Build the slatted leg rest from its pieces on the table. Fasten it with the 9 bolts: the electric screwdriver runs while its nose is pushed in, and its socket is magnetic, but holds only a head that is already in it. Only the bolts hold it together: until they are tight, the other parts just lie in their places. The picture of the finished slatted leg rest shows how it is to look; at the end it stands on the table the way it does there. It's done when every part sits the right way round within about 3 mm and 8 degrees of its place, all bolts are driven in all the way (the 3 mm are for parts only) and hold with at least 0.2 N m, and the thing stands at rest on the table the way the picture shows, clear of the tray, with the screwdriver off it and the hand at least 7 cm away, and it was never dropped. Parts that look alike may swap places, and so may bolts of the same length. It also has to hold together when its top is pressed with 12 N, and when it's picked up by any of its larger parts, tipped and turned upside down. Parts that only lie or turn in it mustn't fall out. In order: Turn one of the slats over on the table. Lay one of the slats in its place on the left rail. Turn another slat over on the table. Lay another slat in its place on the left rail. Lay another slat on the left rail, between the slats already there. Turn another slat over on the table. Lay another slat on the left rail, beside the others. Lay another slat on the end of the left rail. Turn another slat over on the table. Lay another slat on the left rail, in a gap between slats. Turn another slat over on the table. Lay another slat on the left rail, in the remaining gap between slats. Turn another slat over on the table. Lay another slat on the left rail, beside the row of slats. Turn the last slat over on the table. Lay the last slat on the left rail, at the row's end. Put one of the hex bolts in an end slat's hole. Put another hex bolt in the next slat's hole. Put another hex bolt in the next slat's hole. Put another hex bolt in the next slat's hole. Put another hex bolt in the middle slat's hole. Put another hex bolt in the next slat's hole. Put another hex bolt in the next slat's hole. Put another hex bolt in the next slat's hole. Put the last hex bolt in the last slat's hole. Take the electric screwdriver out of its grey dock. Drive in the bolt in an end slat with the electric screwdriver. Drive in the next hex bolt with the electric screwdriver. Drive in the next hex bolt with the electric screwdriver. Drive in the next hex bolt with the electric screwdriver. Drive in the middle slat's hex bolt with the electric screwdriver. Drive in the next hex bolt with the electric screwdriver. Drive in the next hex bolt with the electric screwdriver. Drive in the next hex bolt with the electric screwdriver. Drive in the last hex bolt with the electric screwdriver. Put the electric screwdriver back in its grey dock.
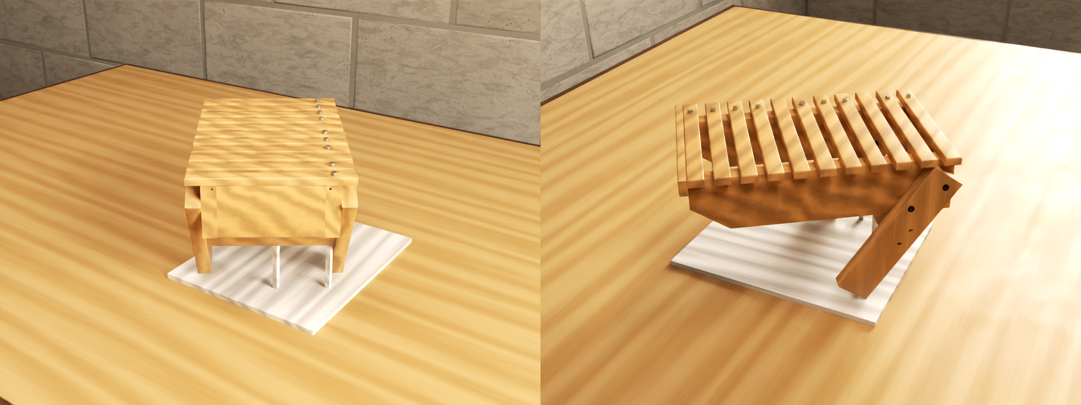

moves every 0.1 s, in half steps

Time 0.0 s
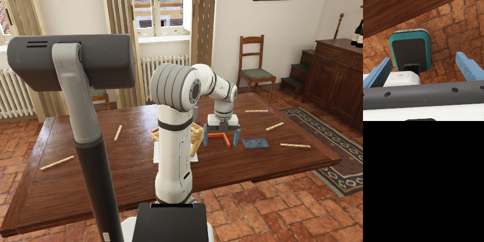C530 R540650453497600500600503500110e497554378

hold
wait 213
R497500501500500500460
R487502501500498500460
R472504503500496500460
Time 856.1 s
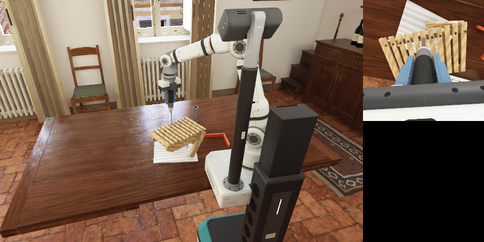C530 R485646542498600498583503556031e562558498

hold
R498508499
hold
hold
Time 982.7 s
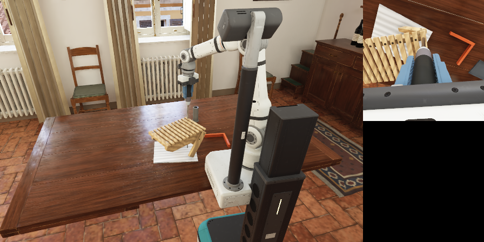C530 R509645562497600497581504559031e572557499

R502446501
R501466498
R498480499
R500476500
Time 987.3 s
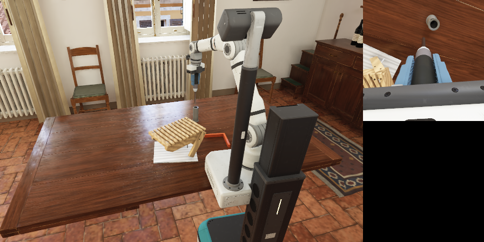C530 R523649616498600497578503562031e563571534

R511526558502498501500
R510524538
R505520518
R502514504
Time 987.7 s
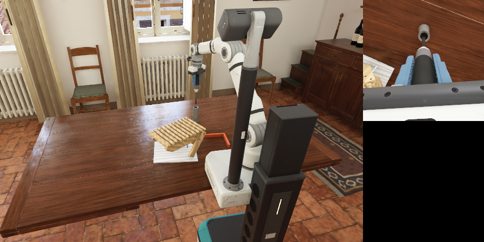C530 R525655626498600498578503563031e562577542

R500506500
hold
hold
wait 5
R501500498
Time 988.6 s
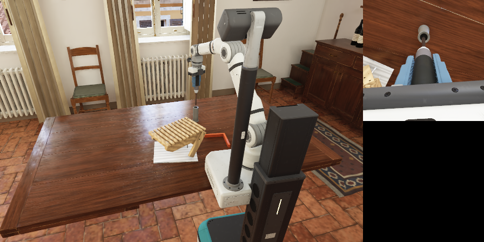C530 R525656626498600498578503563031e562577542

R501512498
R500526500
R502542501
R501550503
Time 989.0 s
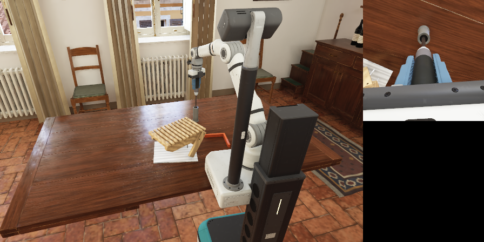C530 R525661626498600498578503563031e561578543

R500552500
R500550500
R501548498
R503548499
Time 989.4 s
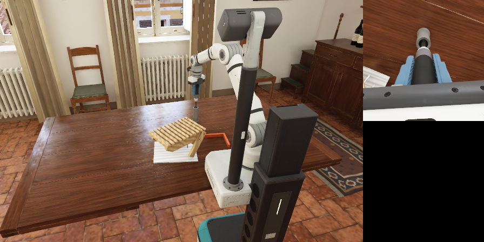C530 R525673626498600498578503563031e560580546

R503548499
R502542497
R501530498
R501518498
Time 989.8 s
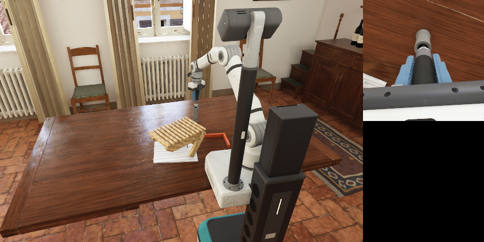C530 R525682626498600498578503563031e559583548

R500508500
hold
hold
hold
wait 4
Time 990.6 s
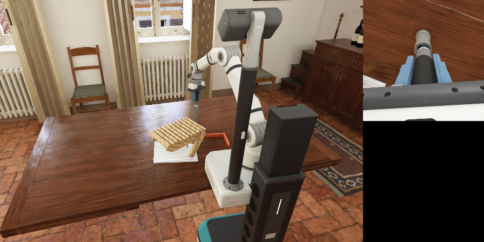C530 R525683626498600498578503563031e559583549

hold
R500502500
R500506500
R498508499
R498506499
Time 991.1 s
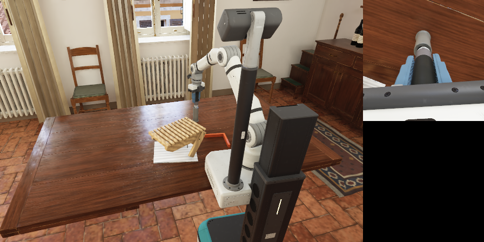C530 R525685626498600498578503563031e559584549

R498506499
R500506500
R500508500
R500496500
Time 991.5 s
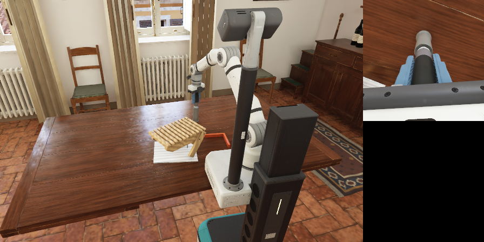C530 R525686626498600498578503563031e559584550

hold
hold
hold
R500498500
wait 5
R500500500500500500521
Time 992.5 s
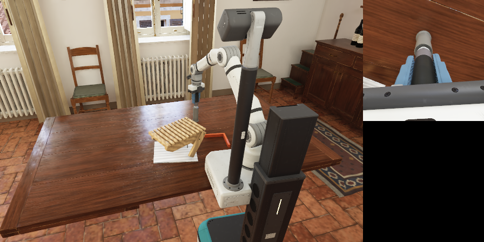C530 R525686626498600498578503563031e559584550

hold
hold
hold
hold
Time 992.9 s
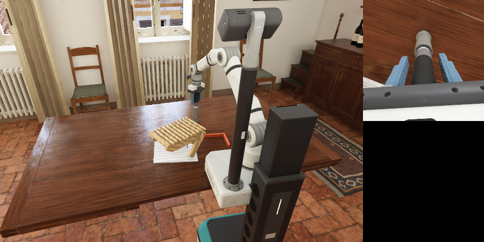C530 R525686626498600498578503563052e559584550

hold
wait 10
R500492500
R500480500
R502460501
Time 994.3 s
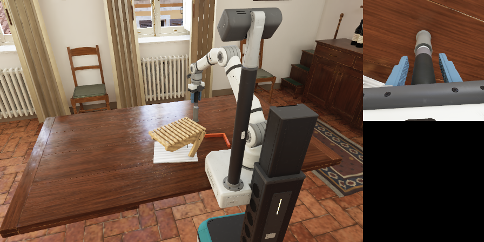C530 R525683626498600498578503563052e559584549

R503436499
R503418499
R501410498
R500416500
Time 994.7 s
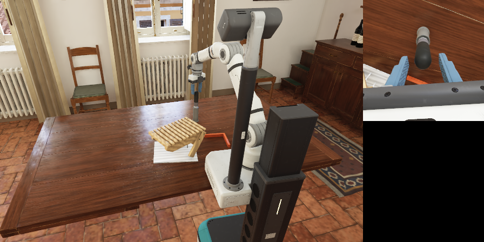C530 R525666626498600498578503563052e561579545

R500430500
R498446499
R498462499
R498478499
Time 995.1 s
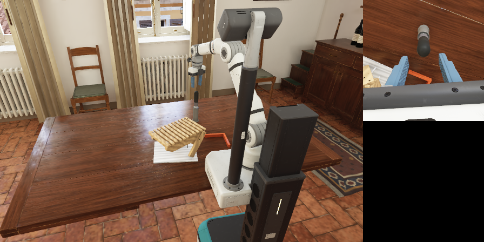C530 R525655626498600498578503563052e562577542

R498490499
hold
R500500500
hold
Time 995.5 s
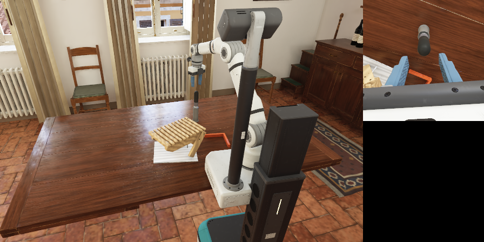C530 R525655626498600498578503563052e562577542

hold
hold
hold
hold
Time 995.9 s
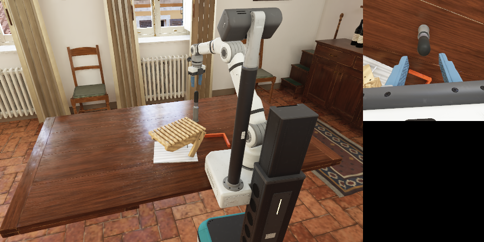C530 R525655626498600498578503563052e562577542

hold
hold
hold
hold
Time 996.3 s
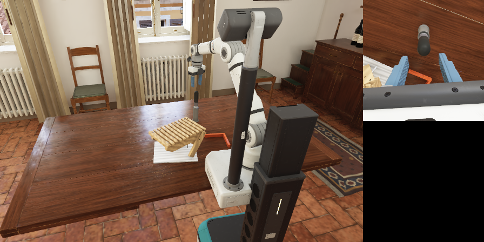C530 R525655626498600498578503563052e562577542

done
